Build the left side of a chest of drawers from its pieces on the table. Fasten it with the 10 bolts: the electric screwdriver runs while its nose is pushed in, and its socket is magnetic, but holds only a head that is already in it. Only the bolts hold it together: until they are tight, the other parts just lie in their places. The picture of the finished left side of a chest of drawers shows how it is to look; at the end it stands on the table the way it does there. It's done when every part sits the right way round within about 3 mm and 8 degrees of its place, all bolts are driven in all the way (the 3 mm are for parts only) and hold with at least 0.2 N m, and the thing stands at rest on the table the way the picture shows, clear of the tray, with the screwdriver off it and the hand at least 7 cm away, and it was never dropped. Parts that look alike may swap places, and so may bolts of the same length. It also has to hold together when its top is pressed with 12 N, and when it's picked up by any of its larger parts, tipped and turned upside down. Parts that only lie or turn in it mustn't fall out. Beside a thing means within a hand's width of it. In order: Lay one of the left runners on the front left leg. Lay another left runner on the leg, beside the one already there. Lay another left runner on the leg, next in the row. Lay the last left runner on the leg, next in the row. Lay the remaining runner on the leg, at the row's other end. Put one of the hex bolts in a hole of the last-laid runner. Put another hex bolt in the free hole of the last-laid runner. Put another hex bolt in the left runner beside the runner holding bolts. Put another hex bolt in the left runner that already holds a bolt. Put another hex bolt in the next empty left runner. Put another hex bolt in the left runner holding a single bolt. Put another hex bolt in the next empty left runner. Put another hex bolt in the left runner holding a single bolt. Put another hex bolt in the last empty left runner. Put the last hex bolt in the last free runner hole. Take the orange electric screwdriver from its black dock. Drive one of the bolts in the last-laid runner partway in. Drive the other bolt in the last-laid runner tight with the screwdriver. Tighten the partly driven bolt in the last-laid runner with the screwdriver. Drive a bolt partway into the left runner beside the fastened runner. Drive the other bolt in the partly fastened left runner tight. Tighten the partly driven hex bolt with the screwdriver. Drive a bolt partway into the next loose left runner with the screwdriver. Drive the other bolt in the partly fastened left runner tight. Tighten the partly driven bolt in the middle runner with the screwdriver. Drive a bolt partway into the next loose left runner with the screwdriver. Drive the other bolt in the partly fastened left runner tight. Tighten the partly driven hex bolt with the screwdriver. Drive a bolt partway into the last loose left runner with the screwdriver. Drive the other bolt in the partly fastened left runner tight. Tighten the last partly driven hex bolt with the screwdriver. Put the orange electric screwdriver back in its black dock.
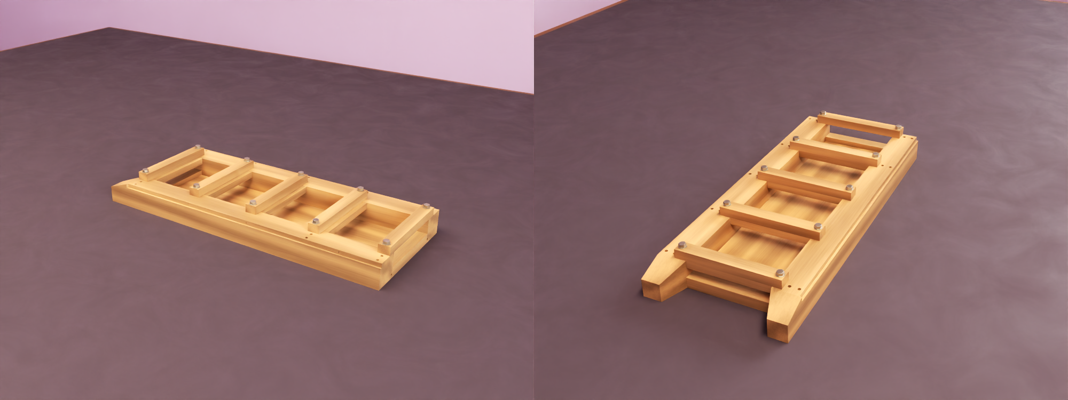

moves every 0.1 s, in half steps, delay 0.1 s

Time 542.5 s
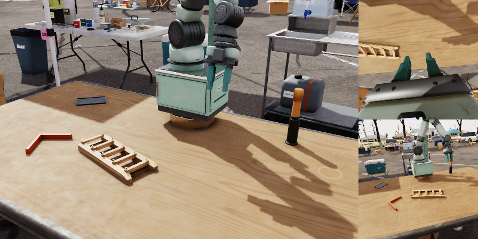C524 R534590505487595470593501462040e525475576

R594502537512440496500
R591500543512440498505
R587500549512442500500
R585502553512442500504
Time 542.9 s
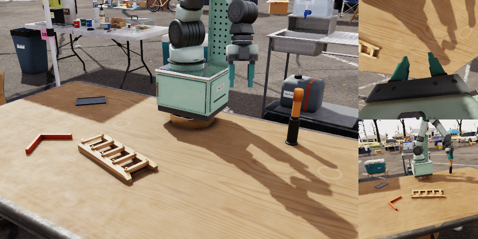C524 R554590514501597477600500506050e524475577

R589504557514440502500
R589506555512442504505
R593506555512442504500
R595504553510442506504
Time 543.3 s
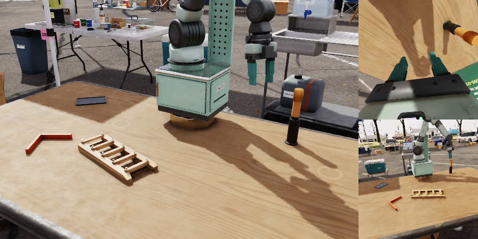C524 R573591526507599487588500548059e527476575

R599502551510442508500
R599502549508446508504e542526467
R595504545508448506500
R585506541506454506500
